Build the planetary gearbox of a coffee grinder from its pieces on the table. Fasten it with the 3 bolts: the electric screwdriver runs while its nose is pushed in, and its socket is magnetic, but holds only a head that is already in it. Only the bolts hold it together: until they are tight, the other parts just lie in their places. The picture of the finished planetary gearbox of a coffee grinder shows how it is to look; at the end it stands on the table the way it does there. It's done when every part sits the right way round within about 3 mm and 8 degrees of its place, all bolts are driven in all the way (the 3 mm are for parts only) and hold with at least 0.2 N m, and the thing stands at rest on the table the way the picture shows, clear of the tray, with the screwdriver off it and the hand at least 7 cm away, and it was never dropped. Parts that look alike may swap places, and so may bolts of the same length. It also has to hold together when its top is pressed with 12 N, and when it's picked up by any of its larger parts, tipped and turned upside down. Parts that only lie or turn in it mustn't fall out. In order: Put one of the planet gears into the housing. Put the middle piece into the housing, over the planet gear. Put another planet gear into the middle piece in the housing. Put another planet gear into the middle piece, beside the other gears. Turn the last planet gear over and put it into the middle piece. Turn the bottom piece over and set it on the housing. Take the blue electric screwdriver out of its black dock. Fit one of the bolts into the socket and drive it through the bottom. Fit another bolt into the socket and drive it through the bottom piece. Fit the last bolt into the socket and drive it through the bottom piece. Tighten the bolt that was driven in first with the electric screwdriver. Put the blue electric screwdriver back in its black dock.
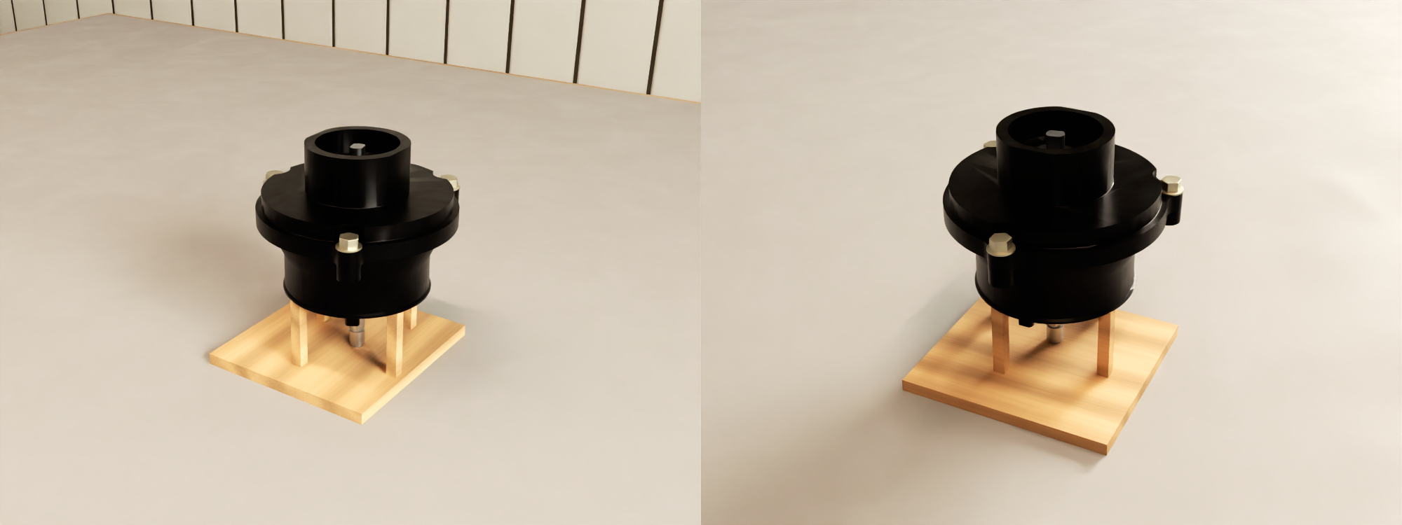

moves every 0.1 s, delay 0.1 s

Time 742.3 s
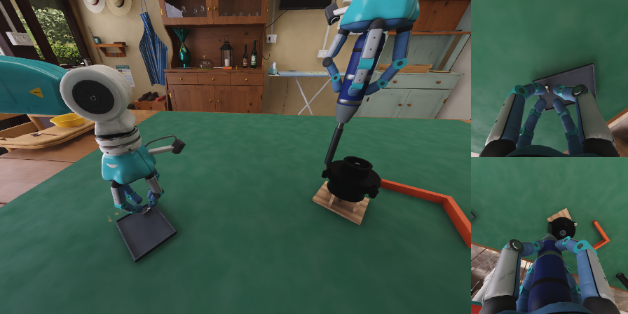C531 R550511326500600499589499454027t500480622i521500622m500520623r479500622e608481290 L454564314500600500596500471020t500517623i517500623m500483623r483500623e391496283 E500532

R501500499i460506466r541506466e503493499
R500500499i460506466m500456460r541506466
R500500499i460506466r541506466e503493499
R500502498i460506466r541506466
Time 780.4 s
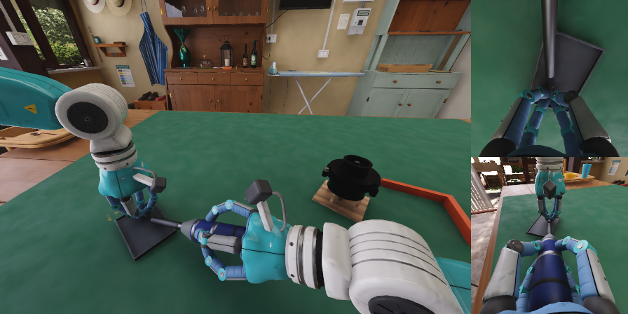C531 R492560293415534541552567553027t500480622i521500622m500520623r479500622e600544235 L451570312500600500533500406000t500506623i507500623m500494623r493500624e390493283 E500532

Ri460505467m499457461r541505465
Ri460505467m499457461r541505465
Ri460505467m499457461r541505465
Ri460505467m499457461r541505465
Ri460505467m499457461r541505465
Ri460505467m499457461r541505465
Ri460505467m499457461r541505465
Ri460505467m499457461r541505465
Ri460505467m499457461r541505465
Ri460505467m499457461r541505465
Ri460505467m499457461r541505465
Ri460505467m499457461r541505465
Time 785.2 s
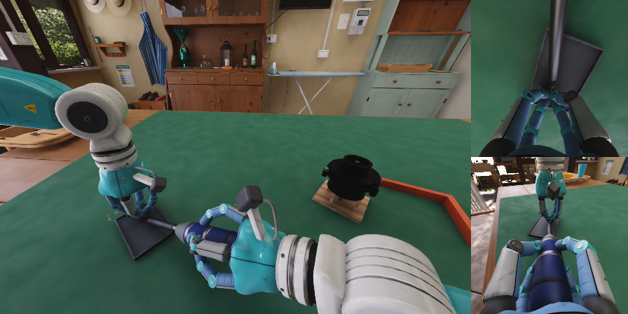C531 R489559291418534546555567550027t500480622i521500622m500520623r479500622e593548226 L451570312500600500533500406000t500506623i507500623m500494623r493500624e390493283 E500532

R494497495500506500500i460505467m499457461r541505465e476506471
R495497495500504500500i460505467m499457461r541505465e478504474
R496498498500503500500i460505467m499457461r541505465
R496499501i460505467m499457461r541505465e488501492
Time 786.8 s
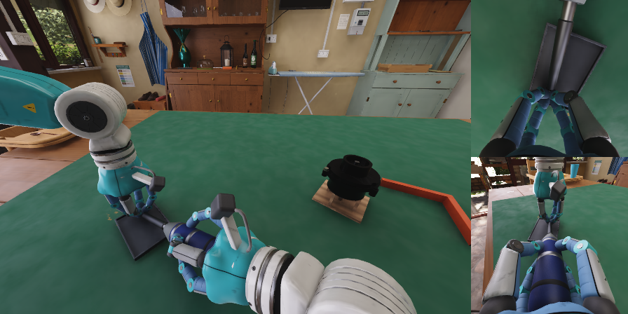C531 R484560291422533553559567545027t500480622i521500621m500520623r479500622e573551209 L451570313499600500533501406000t500505623i507500623m500494623r493500624e389493283 E500532

Ri461505468m498457463r541505465
Ri461505468m498457463r541505465
Ri461505468m498457462r541505465
Ri461505468m498457462r541505465
Ri461505468m498457463r541505465
Ri461505468m498457463r541505465
R499498500i461505468m498457463r541505465e497500499
R500497499i461505468m498457462r541505465 Lr512500493
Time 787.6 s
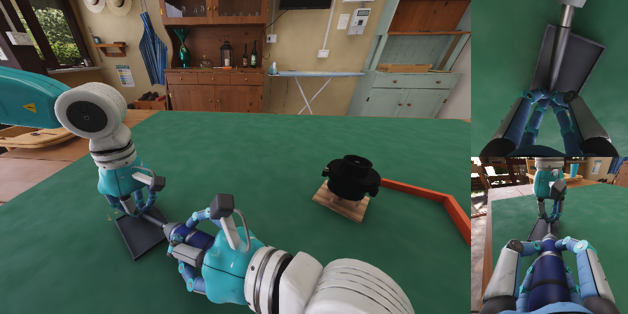C531 R484561291422534553559567545027t500480622i521500621m500520623r479500622e573551209 L451570313499600500533501406000t500505623i507500623m500494623r493500624e389493283 E500532

R500497498i461505468m498457462r541505465e497499497 Lt500495497i491500495m500509495r510500494
R501497497i461505468m498457462r541505465 Lt500499499i496500498m500503498r504500497
Ri461505468m498457462r541505465 Lt500508500i505500500m500494500r494500499
Ri461505468m498457462r541505464 Lt500509500i507500500m500492500r493500500
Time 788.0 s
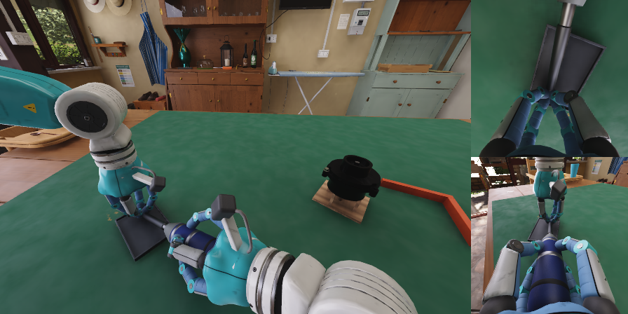C531 R484560290422534552559567545027t500480622i521500621m500520623r479500622e572551207 L451570313499600500533500406000t500506623i507500623m500493623r493500624e390493283 E500532

Ri461505468m498457463r541505465 Lt500510501i508500500
Ri461506468m498457463r541505465 Lt500508501i507500500m500496500
Ri461506468m498457463r541505465 Lt500507501r498500500
Ri461506468m498457462r541505464 Lt500507501i504500500m500496500r496500500
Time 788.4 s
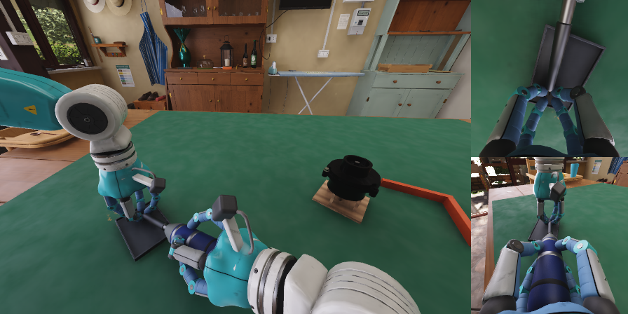C531 R484560290422534552559567545027t500480622i521500621m500520623r479500622e572551207 L451570312499600500533500406014t500514623i514500623m500487623r487500623e390493283 E500532

R500497500i461506468m498457461r541505464 Lr495500500
R501497499i461506468m498457462r541505465 Li501500500
R504496497i461506468m498457462r541505465 L500497499t500503500i501500500m500499500r499500500
R506494496i461506468m498457462r541505464 L500495499t500497499i495500498m500505498r506500498
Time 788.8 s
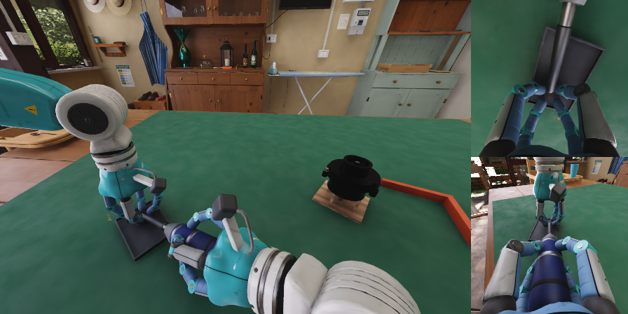C531 R484560290422534552559567545027t500480622i521500621m500520623r479500622e572551207 L451571312500600500533500406022t500520623i518500623m500484623r483500623e390493283 E500532

R506493496i461506468m498457461r541505464 L500491499t500491497i490500496m500510495r511500495
R505495496i461506468m498457462r541505464 L500489499
R504496497i461506468m498457462r541505465 L500492499m500506497r506500497
Ri461506468m498457462r541505465 Lt500503502i506500503m500492504r492500504
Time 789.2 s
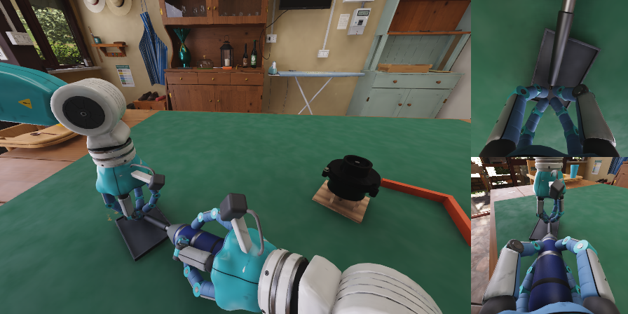C531 R487559288422534552559567545027t500480622i521500622m500520623r479500622e574551205 L451568312500600500533500406009t500514621i510500620m500491619r491500619e389492283 E500532

Ri461506468m498457461r541505464
Ri461506468m498457461r541505464
Ri461506468m498457462r541505464
Ri461506468m498457462r541505464
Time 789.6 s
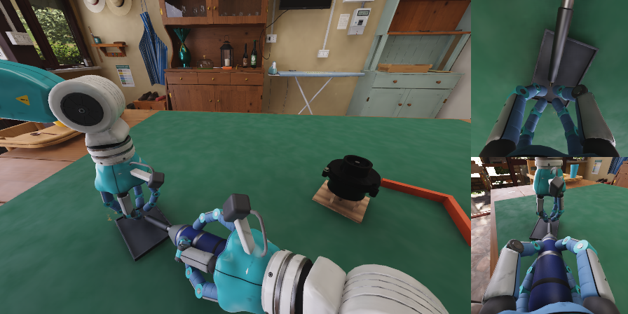C531 R487558288422534552559567545027t500480622i521500622m500520623r479500622e574551205 L451567312500600500533500406018t500516623i515500622m500484623r484500623e389491283 E500532

Ri461506468m498457462r541505465
Ri461506469m498457462r541505465
Ri461506468m498457461r541505464
Ri461506468m498457461r541505464
Ri461506468m498457462r541505464
Ri461506468m498457462r541505464
Ri461506469m498457462r541505465
Ri461506469m498457462r541505465
Ri461506468m498457461r541505464
Ri461506468m498457461r541505464
Ri461506469m498457462r541505465
Ri461506468m498457462r541505464
Ri461506469m498457462r541505465
Ri461506468m498457461r541505464
Ri461506468m498457461r541505464
Ri461506469m498457462r541505465
Ri461506469m498457462r541505465
Ri461506469m498457462r541505465
Ri461506468m498457461r541505464
Ri461506468m498457461r542505464
Ri461506469m498457462r541505465
Ri461506469m498457462r541505465
Ri461506469m498457462r541505465
Ri461506468m498457461r541505464
Ri461506468m498457461r542505464
Ri461506469m498457462r541505465
Ri461506469m498457462r541505465
Ri461506469m498457462r541505465
Ri461506468m498457461r541505464
Ri461506469m498457461r542505464
Ri461506469m498457462r541505465
Ri461506469m498457462r541505465
Ri461506469m498457462r541505465
Ri461506469m498457461r542505464
Ri461506469m498457461r542505464
Ri461506469m498457462r541505465
Ri461506469m498457462r541505465
Ri461506469m498457462r541505465
Ri461506469m498457461r542505464
Ri461506469m498457461r542505464
Ri461506469m498457462r541505465
Ri461506469m498457462r541505465
Ri461506469m498457462r541505465
Rt499526484i461506469m498457461r542505464
Ri461506469m498457461r542505464
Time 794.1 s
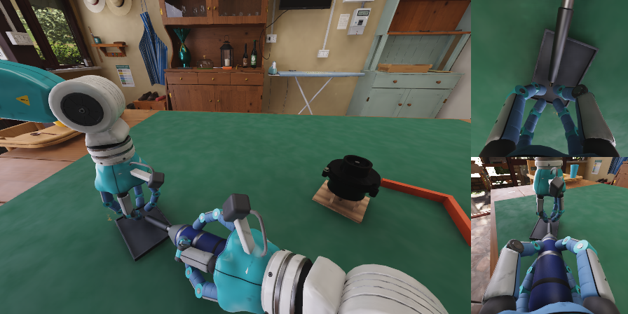C531 R487558288422534552559567545027t500480622i521500622m500520623r479500622e574551205 L451567312500600500533500406020t500517623i516500623m500483623r483500623e389491283 E500532

Ri461506469m498457461r541505464
Ri461506469m498457461r541505465
Ri461506469m498457462r541505465
Ri461506469m498457461r541505464
Ri461506469m498457461r542505464
Ri461506469m498457461r541505464
Ri461506469m498457461r541505464
Ri461506469m498457461r541505464
Ri461506469m498457461r541505464
Ri461506469m498457461r541505464
Ri461506469m498457461r541505464
Ri461506469m498457461r541505464
Ri461506469m498457461r541505464
Ri461506469m498457461r541505464
Ri461506469m498457461r541505464
Ri461506469m498457461r541505464
Ri461506469m498457461r541505464
Ri461506469m498457461r541505464
Ri461506469m498457461r541505464
Ri461506469m498457461r541505464
Ri461506469m498457461r541505464
Ri461506469m498457461r541505464
Ri461506469m498457461r541505464
Ri461506469m498457461r541505464
Ri461506469m498457461r541505464
Ri461506469m498457461r541505464
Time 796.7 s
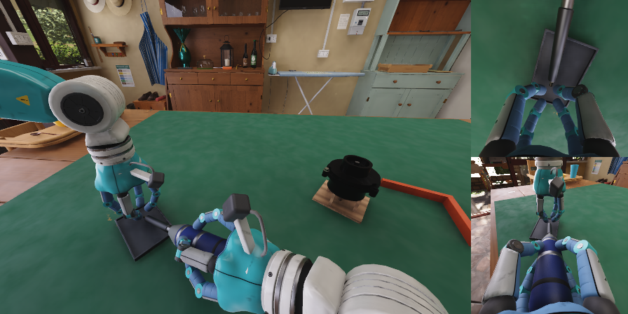C531 R487558288422534552559567545027t500480622i521500622m500520623r479500622e574551205 L451567312500600500533500406020t500517623i516500623m500483623r483500623e389491283 E500532

Ri461506469m498457461r541505464
Ri461506469m498457461r541505464
Ri461506469m498457461r541505464
Ri461506469m498457461r541505464
Ri461506469m498457461r541505464
Ri461506469m498457461r541505464
Ri461506469m498457461r541505464
Ri461506469m498457461r541505464
Ri461506469m498457461r541505464
Ri461506469m498457461r541505464
Ri461506469m498457461r541505464
Ri461506469m498457461r541505464
R501496498i461506469m498457461r541505464 L500497499
R504494496i461506469m498457461r541505464 L500495499
R509490493i461506469m498457461r541505464 L500492499
R514485490i461506469m498457461r541505464 L500489499
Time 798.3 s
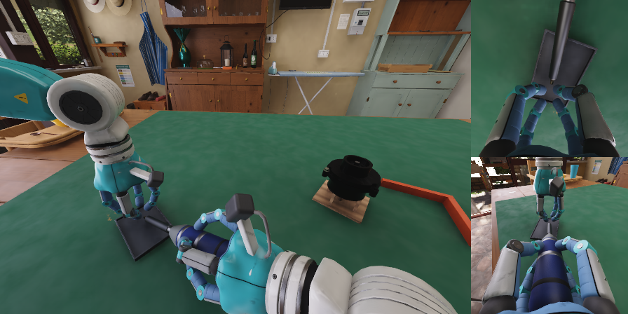C531 R488557287422534552559567545027t500480622i521500622m500520623r479500622e575551204 L451566312499600500533500406020t500517623i516500623m500483623r483500623e389491283 E500532

R517480493500500499500i461506469m498457461r541505464 L499489500
R517475499500499497500t499526484i461506469m498457461r541505464 L499492500
R514469511500499495500t499526484i461506469m498457461r541505464 L500495501
R511465523499499493500t499526484i461506469m498457461r541505464
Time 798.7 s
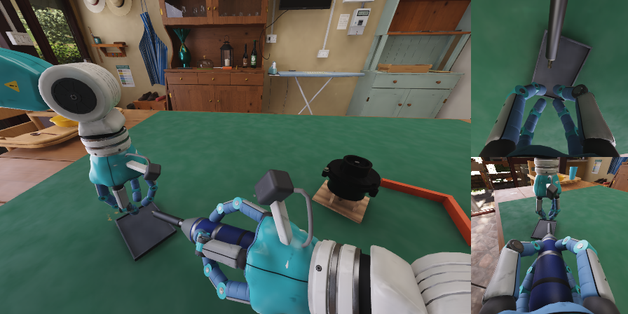C531 R495549286422537551561565545027t500480622i521500622m500520623r479500622e578550202 L451563312500600500533500406020t500517623i516500623m500483623r483500623e388489283 E500532

R509464529498499492500t499526484i461506469m498457461r541505464
R508463529498498491500t499526484i461506469m498457461r541505464 L500498500
R508462529498498491500t499526484i461506469m498457461r541505464e485496561 L500496499
R509463530498498490500t499526484i461506469m498457460r541505464 L500494499t500501500i501500500
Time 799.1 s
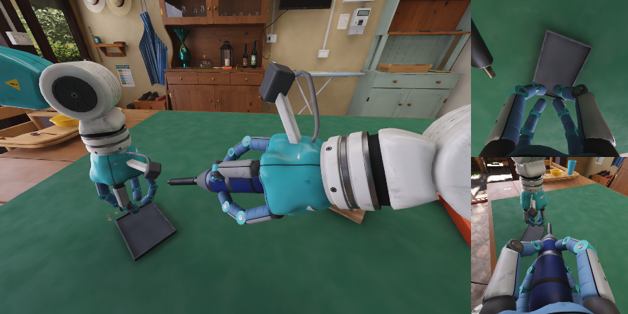C531 R500534298427548549568558545027t500480622i521500622m500520623r479500622e574551222 L451563312500600500533500406020t500517623i516500623m500483623r483500623e388489284 E500532

R509463530498498490500t499526484i461506469m498457460r541505464 L500490499500499500500
R510462529498498490500t499526484i461506469m498457460r541505464 L499484499500498500500i501500500m500499500r499500500
R511462529497498489500t499526484i461506469m498457460r541505464e508467569 L496480496500494500500t500503500i504500500m500496500r496500500
R513464529497497489500t499526484i461506469m498457460r541505464e524456571 L493479493500488500500t500501500i501500500m500499500r499500500
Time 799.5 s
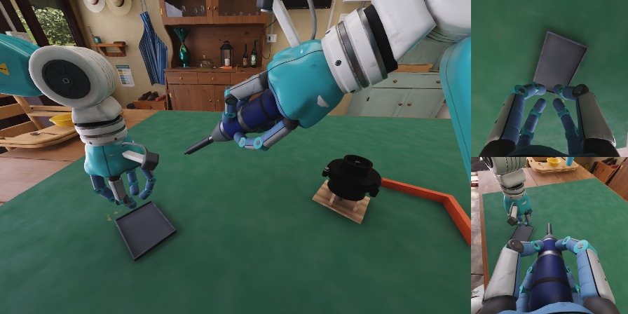C531 R504518312434560544575549545027t500480622i521500622m500520623r479500622e570544251 L451558312500600500535500406021t500518623i517500623m500483623r483500623e387487283 E500532

R517464529497497488500t499526484i461506469m498456459r541505464e533448566 L489478489500481500500t500509500i509500500m500491500r491500500
R521464527497496487500t499526484i461506469m498456459r541505464e534440558 L486478486500474500500t500505500i505500500m500495500r495500500
R524465523496495485500t499526484i461506469m498456460r541505464e535435548 L484479484500471500500t500508500i509500500m500491500r491500500
R528467520495495484500t499526484i461506469m498457460r541505464e535433537 L485479484500471500500t500506500i507500500m500493500r493500500
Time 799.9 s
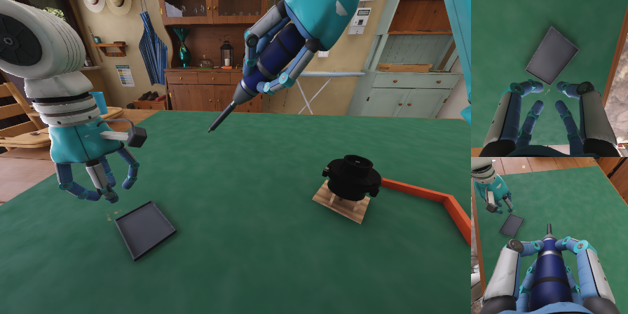C531 R511506323443573538580538547027t500480622i521500622m500520623r479500622e582522280 L446550308500600500559500419033t500524623i523500623m500477623r477500623e381482280 E500532

R533472514495495484500t499526484i461506469m498457460r541505464e536435524 L486479486500471500500t500508500i509500500m500492500r492500500
R539478506494494483500t499526484i461506469m498457460r541505464e537440513 L486479486500471500500t500506500m500494500r494500500
R542486498493493483500t499526484i461506469m498456459r541505464e537447504 L486479485500471500500t500507500i507500500m500493500r493500500
R543493492493493483500t499526484i461506469m498456459r541505464e536453496 L485479484500470500500i506500500m500494500r494500500
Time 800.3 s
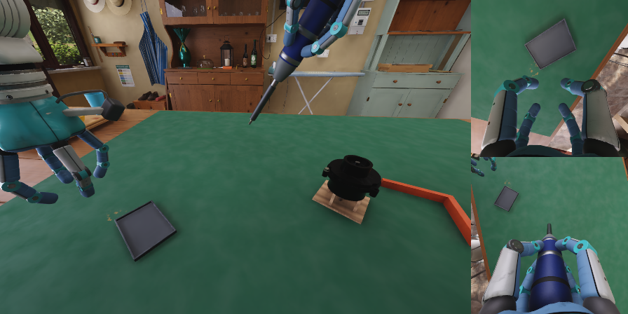C531 R528495329464590525583519552027t500480622i521500622m500520623r479500622e598494291 L439541301500600500591500458050t500532623i532500623m500469623r469500623e374477273 E500532

R543500487493493485500t499526484i461506469m498456460r541505464e535460489 L486480486500473500500
R540505482493494487500t499526484i461506469m498457460r541505464e534465485 L488482489500478500500i502500500
R537509479493495487500t499526484i461506469m498457460r542505464e531468483 L492487491500484500500
R536510479494495488500t499526484i461506469m498456460r542505464e527469481 L496492495500491500500
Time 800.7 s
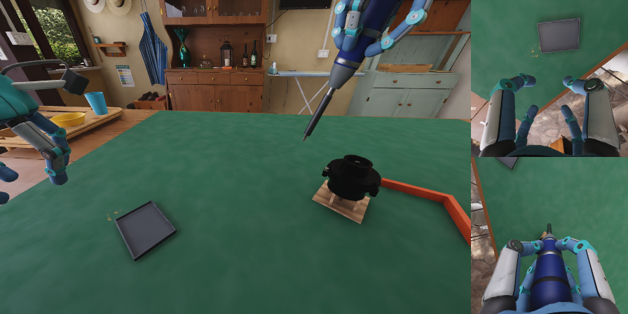C531 R545496324481597514581508558027t500480622i521500622m500520623r479500622e614475287 L434534296500600500600500491059t500536623i536500623m500464623r464500623e368471267 E500532

R534510480494495490500t499526484i461506469m498456460r541505464e524478481 L498496498500496500500
R533513478494495491500t499526484i461506469m498456460r541505464 L500498498
R527515481495496492500t499526484i461506469m498457460r542505463
R518514486497497494500t499526484i461506469m498457460r542505463
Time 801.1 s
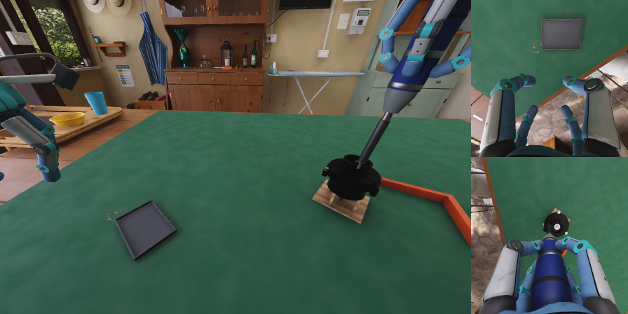C531 R562503314498600503577500564027t500480622i521500622m500520623r479500622e625467279 L433532295500600500600500500059t500536623i536500623m500463623r463500623e367469265 E500532

R509512491498498497500t499526484i461506469m498457460r542505464
R503507495t499526484i461506469m498457460r541505464
R500503498t499526484i461506469m498457460r541505464
Rt499526484i461506469m498457460r542505463
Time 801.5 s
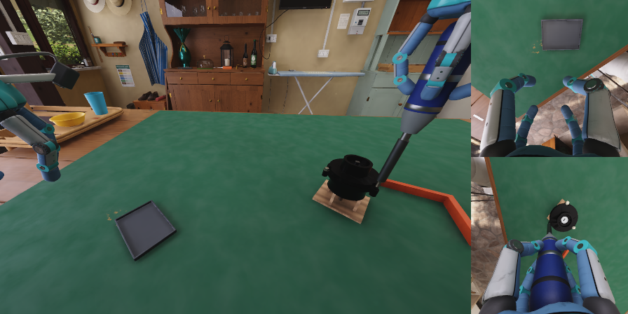C531 R566509311501600500575499566027t500480622i521500622m500520623r479500622e628469276 L433532295500600500600500500059t500536623i536500623m500463623r463500623e367469265 E500532

R500497499i461506469m498457460r542505463
Ri461506469m498457460r542505464
Ri461506469m498457460r541505464
Ri461506469m498457460r541505464
Ri461506469m498457460r542505463
Ri461506469m498457460r542505463
Ri461506469m498457460r542505464
R500497499500500499500i461506469m498457460r541505464
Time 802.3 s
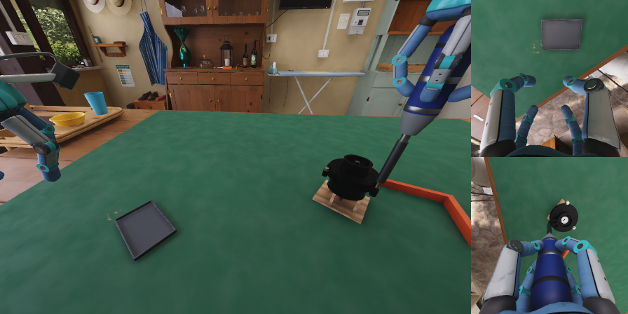C531 R566509311501600500575499566027t500480622i521500622m500520623r479500622e628469276 L433532295500600500600500500059t500536623i536500623m500463623r463500623e367469265 E500532

Ri461506469m498457460r541505464
Ri461506469m498457460r542505463
Ri461506469m498457460r542505463
Ri461506469m498457460r542505464
Ri461506469m498457460r541505464
Ri461506469m498457460r541505464
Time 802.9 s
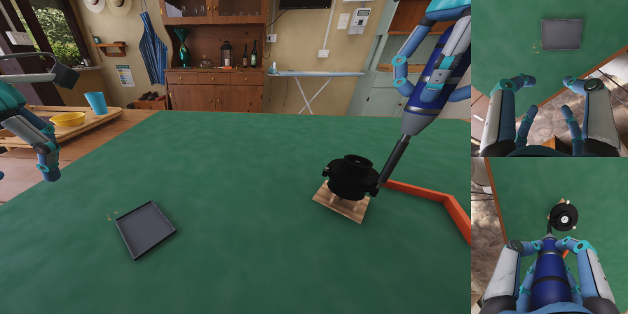C531 R566510311502600500575498566027t500480622i521500622m500520623r479500622e627469276 L433532295500600500600500500059t500536623i536500623m500463623r463500623e367469265 E500532

Ri461506469m498457460r542505463
Ri461506469m498457460r542505463
Ri461506469m498457460r542505463
Ri461506469m498457460r541505464
Ri461506469m498457460r541505464
Ri461506469m498457460r542505463
Ri461506469m498457460r542505463
Ri461506469m498457460r542505464
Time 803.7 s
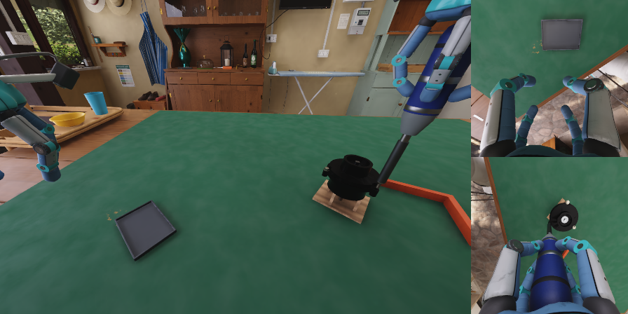C531 R566510311502600500575498566027t500480622i521500622m500520623r479500622e628469276 L433532295500600500600500500059t500536623i536500623m500463623r463500623e367469265 E500532

Ri461506469m498457460r541505464
Rt499527484i461506469m498457460r541505464
Rt499527484i461506469m498457460r542505463
Rt499527484i461506469m498457460r542505463
Rt499527484i461506469m498456460r542505464
Ri461505469m498456460r541505464
Ri461505469m498457460r542505464
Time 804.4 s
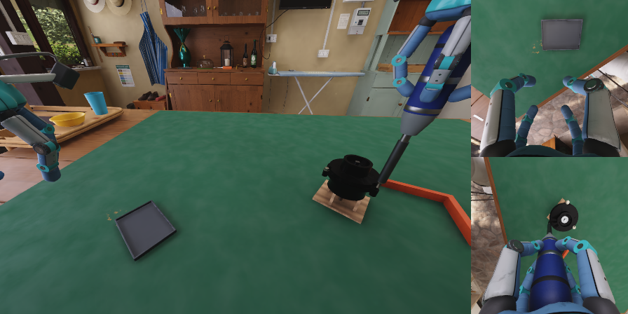C531 R566510311502600500575498566027t500479622i521500622m500520623r479500622e628469276 L433532295500600500600500500059t500536623i536500623m500463623r463500623e367469265 E500532

Rt499527483i461505469m498457460r542505463
Rt499527483i461505469m498457460r542505463
Rt499527483i461505469m498457460r542505463
Rt499527483i461505469m498457460r541505464
Rt499527483i461505469m498457460r541505464
Rt499527483i461505469m498457460r542505463
Rt499527483i461505469m498457460r542505463
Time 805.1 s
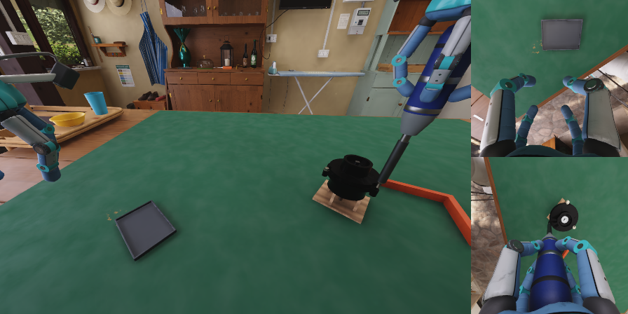C531 R566510311502600500575498566027t500479622i521500622m500520623r479500622e628469276 L433532295500600500600500500059t500536623i536500623m500463623r463500623e367469265 E500532

Rt499527483i461505469m498457460r542505463
Rt499527483i461505469m498457460r541505464
Rt499527483i461505469m498457460r541505464
Rt499527483i461505469m498457460r542505463
Rt499527483i461505469m498457460r542505463
R500498499t499527483i461505469m498457460r542505463
R500499500500501501500t499527483i461505469m498457460r541505464
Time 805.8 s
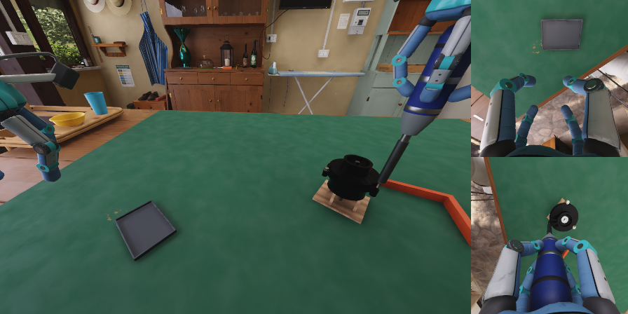C531 R566510311502600500575498566027t500479622i521500622m500520623r479500622e628469276 L433532295500600500600500500059t500536623i536500623m500463623r463500623e367469265 E500532

Rt499527483i461505469m498457460r541505464
Rt499527483i461505469m498457460r542505463
R501497499t499527483i461505469m498457460r542505463
Rt499527483i461505469m498457460r542505463
